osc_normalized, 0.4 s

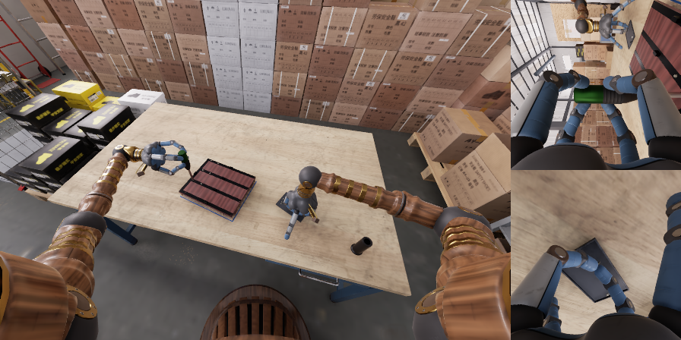R 524 -200 20, 1 -1 -100, 46 89 0, 0, tips 0 -9 163, 134 0 167, 0 10 163, -135 0 167. L 694 332 220, -9 -100 -1, -72 7 -69, 39, tips 0 31 176, 30 2 177, -1 -28 177, -28 -1 177. Base. Head 0 50. Camera 114 1 835, 64 0 -77, 0 -100 0

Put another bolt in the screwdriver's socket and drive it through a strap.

[0.000, 0.001, 0.028, 0.000, 0.000, 0.000, 1.00, 0.000, 0.000, 0.000, 0.000, 0.000, 0.000, 0.000, 0.000, 0.000, 0.009, 0.000, 0.003, 0.000, 0.000, 0.000, 0.000, 0.000, 0.000, 0.75, 0.000, 0.000, 0.000, 0.000, 0.000, 0.000, 0.000, 0.000, 0.000, 0.000, 0.000, 0.000, 0.000, 0.000, 0.000, 0.000, 0.000]
